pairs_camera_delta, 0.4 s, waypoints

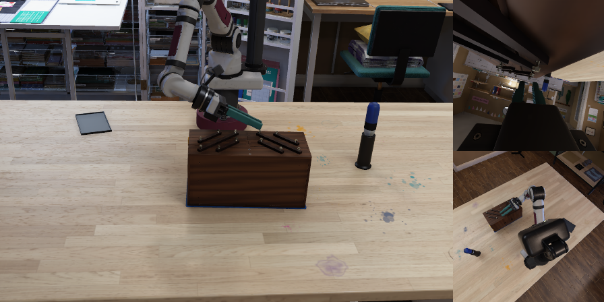R 79 -71 1440, 89 41 17, -3 -32 95, 16. Camera 808, 4 -88 -48

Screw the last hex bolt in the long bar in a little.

position x=+1 y=-2 z=-2 rotation rx=-13.6 ry=-26.6 rz=-1.6
